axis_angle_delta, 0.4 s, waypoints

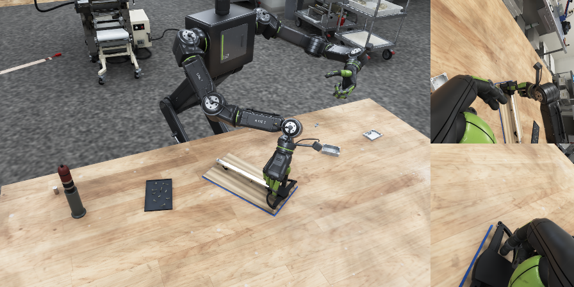R 647 -295 37, 9 3 -100, 19 -98 -2, 30, tips 15 15 124, 15 78 125, 7 44 72, -10 41 64, -21 40 58. L 540 119 260, -34 -94 0, -81 29 50, 65, tips 16 -7 125, 24 -87 126, 6 -86 125, -10 -40 66, -21 -39 59. Base. Camera 1116 -1031 907, -58 53 -62, 67 74 1

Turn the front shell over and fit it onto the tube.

right position: 0.0 0.0 2.9; gripper: 3.4; thumb: 0.0 -0.3 0.1; index: 0.0 0.3 0.0; middle: 0.0 0.0 0.3; ring: 0.0 0.0 0.2; little: 0.0 0.0 0.1
left position: 0.0 0.0 0.0; gripper: 6.5; thumb: 0.0 0.0 0.0; index: 0.0 -0.1 0.0; middle: 0.0 0.0 0.0; ring: 0.0 0.0 0.1; little: 0.0 0.0 0.0
